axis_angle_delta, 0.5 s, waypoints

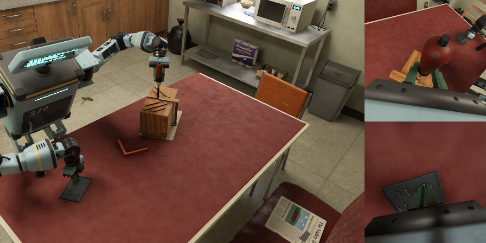R 467 -93 15, 0 0 -100, -48 88 0, 10. L 391 512 323, 53 -50 -69, -69 -73 0, 33. Base. Camera 1482 -586 1174, -51 63 -59, 73 68 8

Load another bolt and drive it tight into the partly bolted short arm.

right position: 0.0 -0.1 -0.1; rotation: -0.80 -0.57 -0.19 0.1; gripper: 1.0
left position: -0.1 -0.1 -0.2; rotation: -0.32 -0.85 0.41 0.1; gripper: 2.3
